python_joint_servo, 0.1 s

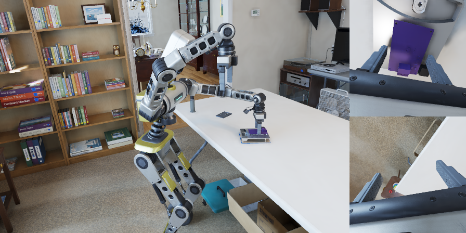R joints 149 23 -126 55 -43 115 -156, 442 -231 1277, 0 1 -100, 0 100 1, 110. L joints 63 50 -64 80 -108 92 -136, 502 333 823, -1 1 -100, -31 95 1, 80. Torso joints 364. Base. Camera 718 -1309 1580, -41 83 -37, 91 41 -8
right.servo_j([2.597, 0.409, -2.206, 0.959, -0.745, 2.008, -2.714])
right.gripper.move(0.110)
left.servo_j([1.096, 0.875, -1.119, 1.400, -1.884, 1.606, -2.372])
left.gripper.move(0.080)
torso.move(0.364)
base.move(0.000, 0.000, 0.000)

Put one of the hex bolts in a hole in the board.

left.servo_j([1.119, 0.881, -1.112, 1.412, -1.872, 1.636, -2.368])
